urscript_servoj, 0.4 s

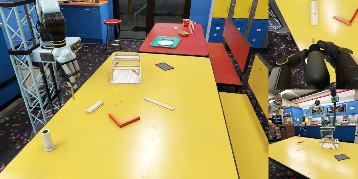R joints 58 18 1 119 3 44 -31, 357 -443 263, 2 4 -100, 88 -48 0, 25, tips 0 -22 175, 30 18 178, 0 27 178, -30 95 177. Torso joints 510. Base. Camera 826 -1326 729, -12 86 -49, 99 14 -1
servoj([1.0126, 0.3165, 0.0126, 2.0847, 0.0516, 0.7613, -0.5419])
rq_move(213)
set_thumb([0.000, -0.022, 0.175])
set_index([0.030, 0.018, 0.178])
set_middle([0.000, 0.027, 0.178])
set_ring([-0.030, 0.095, 0.177])
set_torso([0.510])
set_base([0.000, 0.000, 0.0000])

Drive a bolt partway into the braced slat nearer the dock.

servoj([0.8994, 0.2130, 0.0492, 2.2318, 0.0298, 0.7181, -0.4499])
rq_move(237)
set_thumb([0.000, 0.002, 0.165])
set_index([0.030, -0.001, 0.170])
set_middle([0.000, 0.005, 0.171])
set_ring([-0.030, 0.094, 0.177])
